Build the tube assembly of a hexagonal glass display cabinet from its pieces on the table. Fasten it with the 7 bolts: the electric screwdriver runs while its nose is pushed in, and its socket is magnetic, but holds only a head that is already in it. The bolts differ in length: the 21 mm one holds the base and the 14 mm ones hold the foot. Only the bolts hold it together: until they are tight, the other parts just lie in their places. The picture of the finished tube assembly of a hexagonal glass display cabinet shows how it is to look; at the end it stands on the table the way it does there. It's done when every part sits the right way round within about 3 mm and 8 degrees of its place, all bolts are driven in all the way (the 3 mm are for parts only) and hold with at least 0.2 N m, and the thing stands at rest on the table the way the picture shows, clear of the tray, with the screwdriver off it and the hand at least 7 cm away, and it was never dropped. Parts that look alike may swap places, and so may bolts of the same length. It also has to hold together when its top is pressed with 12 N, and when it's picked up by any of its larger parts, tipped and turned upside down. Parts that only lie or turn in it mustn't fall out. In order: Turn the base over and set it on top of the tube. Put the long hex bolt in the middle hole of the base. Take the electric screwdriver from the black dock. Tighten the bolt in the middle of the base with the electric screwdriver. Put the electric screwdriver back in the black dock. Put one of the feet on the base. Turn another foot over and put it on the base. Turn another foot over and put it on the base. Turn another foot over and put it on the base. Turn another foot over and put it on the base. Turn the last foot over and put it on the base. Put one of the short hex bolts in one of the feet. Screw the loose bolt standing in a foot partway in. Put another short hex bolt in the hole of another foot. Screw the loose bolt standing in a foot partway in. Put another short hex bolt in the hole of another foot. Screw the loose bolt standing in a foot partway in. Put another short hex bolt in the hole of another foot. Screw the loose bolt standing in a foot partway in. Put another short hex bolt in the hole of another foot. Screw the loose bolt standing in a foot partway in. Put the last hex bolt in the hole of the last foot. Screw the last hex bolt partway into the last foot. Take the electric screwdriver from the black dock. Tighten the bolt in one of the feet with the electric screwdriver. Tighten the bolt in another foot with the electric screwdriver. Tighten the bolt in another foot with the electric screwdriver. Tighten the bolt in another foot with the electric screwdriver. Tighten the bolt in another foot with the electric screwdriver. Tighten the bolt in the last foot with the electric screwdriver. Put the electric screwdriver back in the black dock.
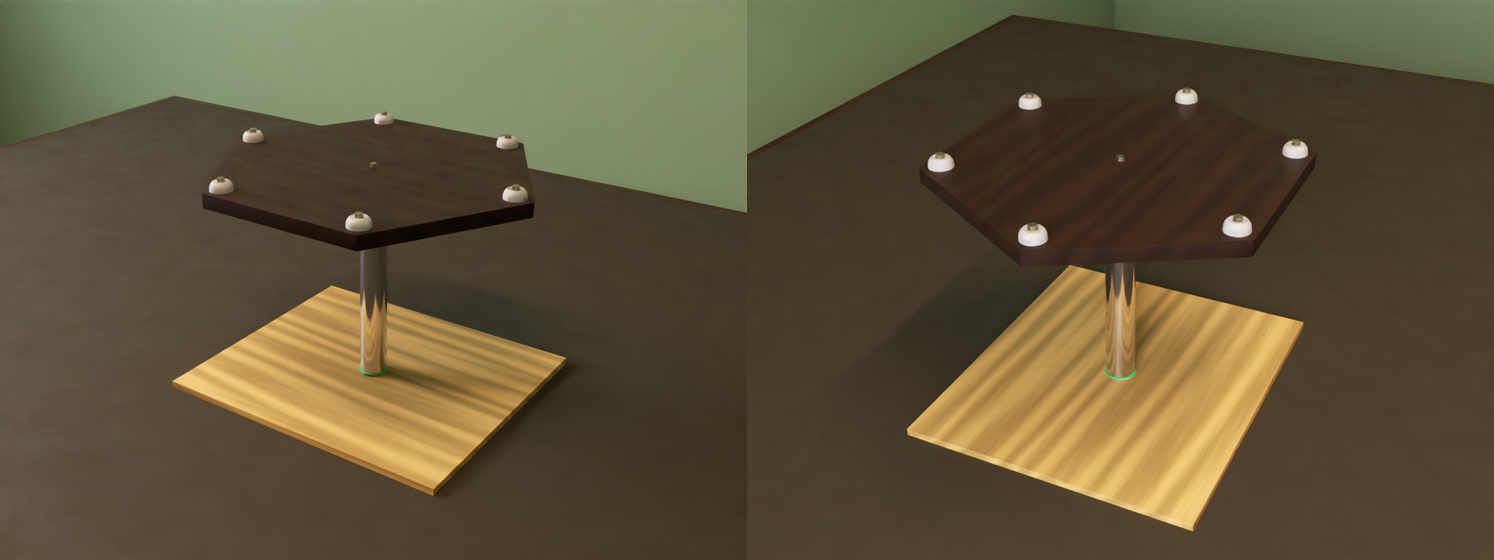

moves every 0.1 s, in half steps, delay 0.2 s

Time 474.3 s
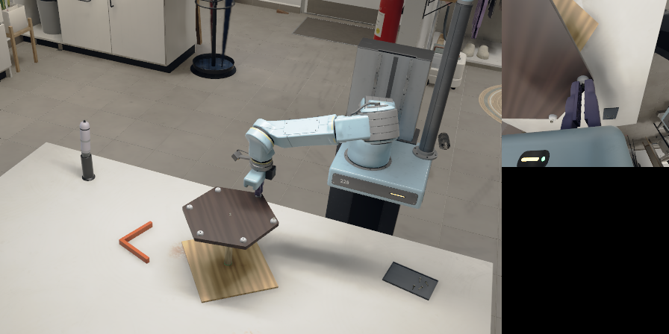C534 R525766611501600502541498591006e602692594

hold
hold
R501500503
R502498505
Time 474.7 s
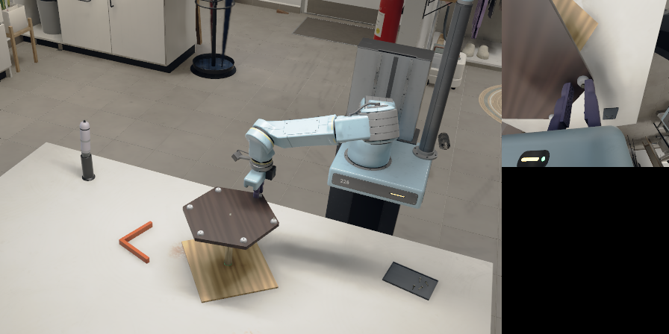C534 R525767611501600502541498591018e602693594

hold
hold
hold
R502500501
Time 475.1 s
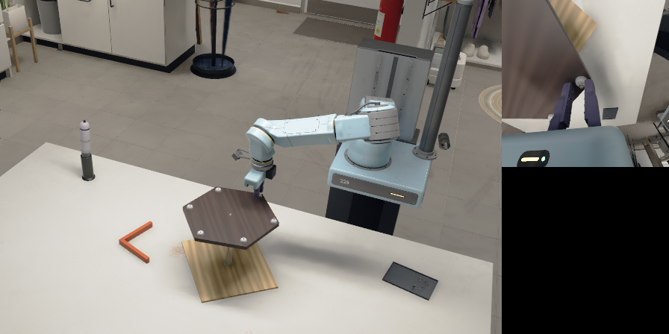C534 R526766612501600502541498591018e602692594

hold
R500500500
hold
hold
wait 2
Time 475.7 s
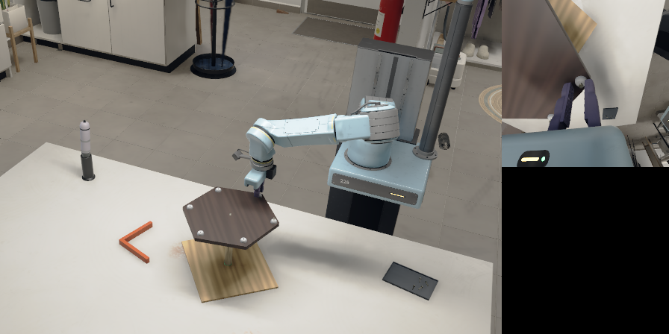C534 R526766612501600502541498591018e602692594

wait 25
R500494500
R500488500500500500494
R504480497500494500500
R509476496501488498500
R519476490506476494500
R530482487509464491500
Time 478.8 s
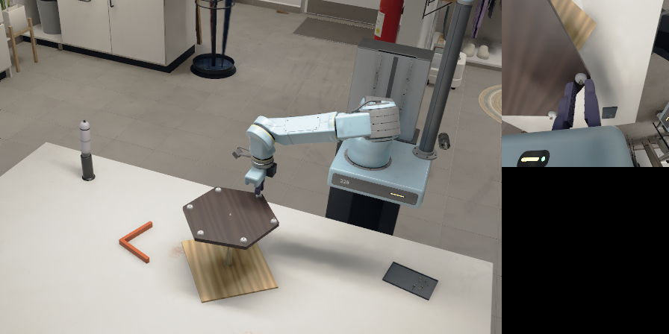C534 R526764611501600502540498592011e602690595

R539492482510454490500
R544496483510448490500
R544498481511444488500
R544498481511444488500
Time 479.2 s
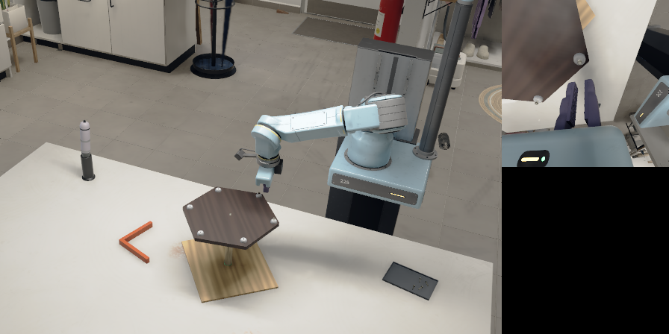C534 R532760609505600508515491598012e607685597

R544500481513444489500
R544498481513442489500
R542498482512444486500
R542500482512444486500
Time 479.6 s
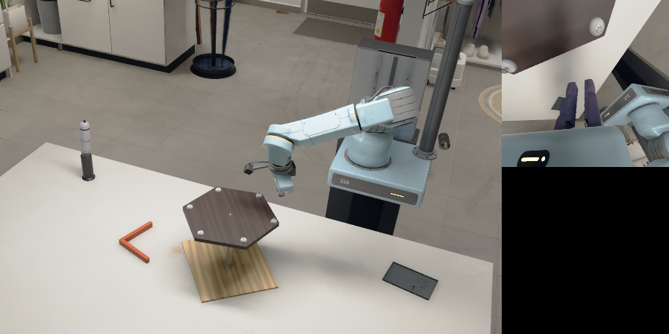C534 R542760604508598520472483594012e614680598

R542500482511444488500
R542500482513444489500
R537500482513446489500
R537500482514444487500
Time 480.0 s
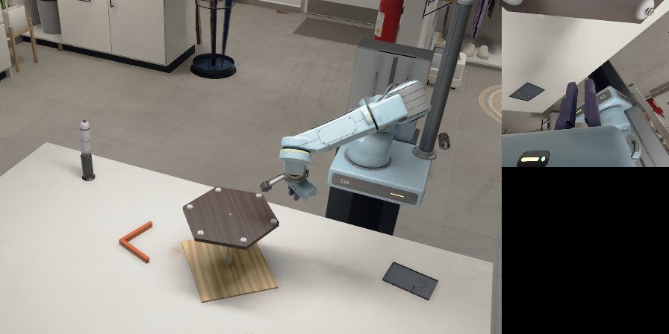C534 R551760600506595532433480571012e621677600

R538498484514446487500
R539498482514444487500
R538498480516444488500
R536498479516444488500
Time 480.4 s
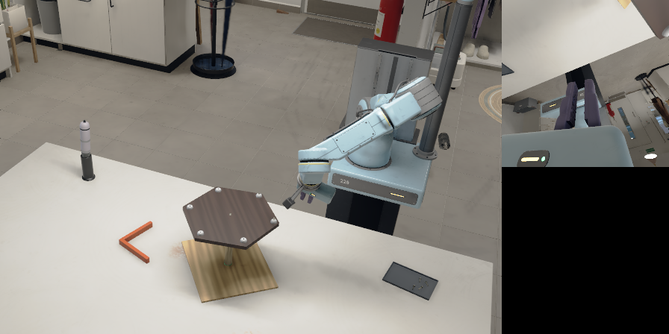C534 R559760596499591542408482536012e627675602

R536500479516444488500
R537500482516446488500
R538500480518446487500
R536498479520446488500
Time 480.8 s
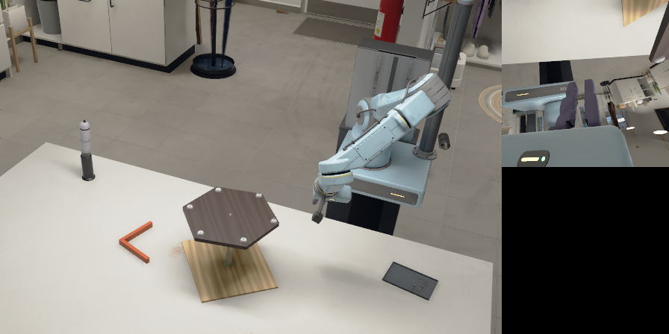C534 R568759592487586549401490492012e634673603

R535498478520446488500
R536498481520446488500
R536500481519446490500
R536502481519446490500
